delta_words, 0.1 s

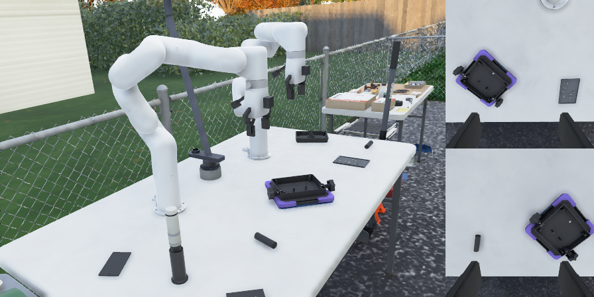R 101 366 1259, 0 100 0, 60 0 80, 89. L 287 306 1540, 0 100 0, 60 -1 80, 89. Camera 677, -2 32 95, 100 7 0

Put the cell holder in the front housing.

R near 3 cw 1 L right 0 tipaway 0
